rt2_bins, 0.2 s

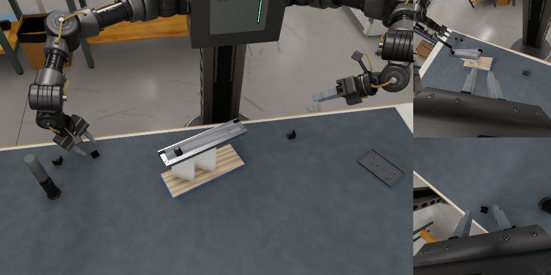R 451 -595 128, -9 28 -96, 74 -63 -25, 46. L 557 161 362, -34 -71 -61, -37 70 -61, 24. Base. Camera 1233 -294 1099, -61 10 -78, 15 99 1

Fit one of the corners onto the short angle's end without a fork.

0 123 99 122 114 130 76 148 128 128 128 128 128 128 199 128 128 128
